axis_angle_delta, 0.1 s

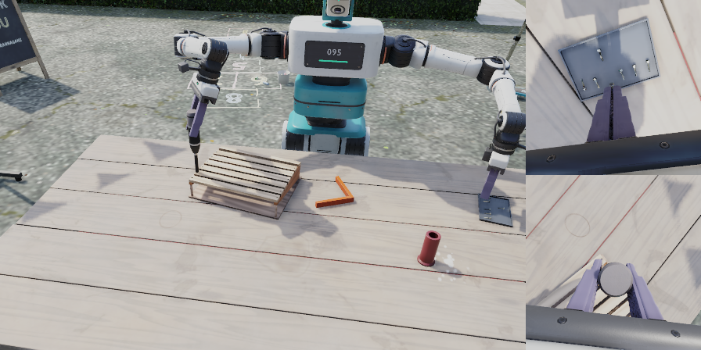R 482 -424 237, 18 -30 -94, -86 -51 0, 36. L 422 525 48, 1 -2 -100, 93 -38 2, 2. Base. Camera 1634 -20 875, -82 -13 -56, -15 99 0

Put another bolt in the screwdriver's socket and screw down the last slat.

right position: 0.0 -0.1 -0.6; rotation: 0.79 0.59 0.16 0.2; gripper: 2.0
left position: 0.1 -3.5 1.4; rotation: -0.38 -0.21 -0.90 13.4; gripper: 0.0
base: 0.0 0.0 0.0
